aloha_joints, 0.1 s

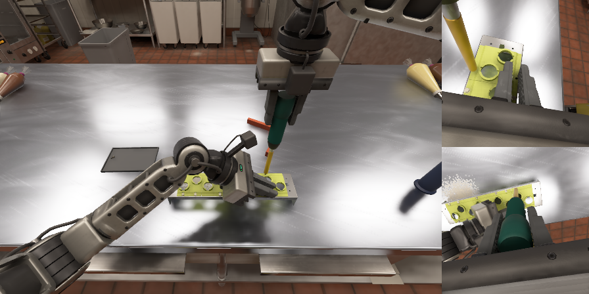R joints 103 34 -87 102 -79 97 -111, 430 -114 224, 4 0 -100, 0 -100 0, 34. L joints 31 14 -49 104 -116 65 -35, 373 -114 60, 0 -82 -57, -100 0 -1, 10. Torso joints 335. Base. Head 0 45. Camera 121 0 450, 71 0 -71, 0 -100 0
[0.538, 0.238, -0.854, 1.814, -2.018, 1.138, -0.607, 0.09, 1.794, 0.596, -1.510, 1.778, -1.386, 1.698, -1.945, 0.31, 0.335, 0.000, 0.000, 0.000, 0.002, 0.784]

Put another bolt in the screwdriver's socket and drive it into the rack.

[0.538, 0.238, -0.856, 1.810, -2.020, 1.141, -0.606, 0.09, 1.792, 0.596, -1.511, 1.777, -1.386, 1.697, -1.945, 0.22, 0.335, 0.000, 0.000, 0.000, 0.001, 0.783]
